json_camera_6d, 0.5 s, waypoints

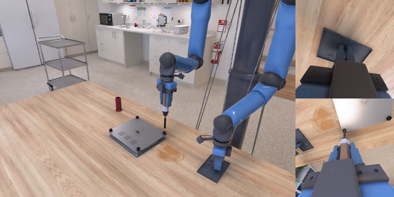R 93 23 1022, 0 90 43, -63 -34 70, 33. L 319 306 904, 5 91 42, -46 40 -80, 9. Base. Camera 694, 0 -90 -44
{"right": {"position": [0.093, 0.023, 1.022], "rotation": [-0.776, 0.273, -0.568, -0.630, -0.336, 0.700], "gripper": 0.033}, "left": {"position": [0.319, 0.306, 0.904], "rotation": [0.888, 0.147, -0.435, -0.456, 0.395, -0.797], "gripper": 0.009}, "base": [0.000, 0.000, 0.000]}

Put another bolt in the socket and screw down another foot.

{"right": {"position": [0.092, 0.023, 1.022], "rotation": [-0.776, 0.275, -0.568, -0.631, -0.333, 0.701], "gripper": 0.023}, "left": {"position": [0.319, 0.313, 0.908], "rotation": [0.887, 0.149, -0.438, -0.459, 0.393, -0.797], "gripper": 0.010}, "base": [0.000, 0.000, 0.000]}
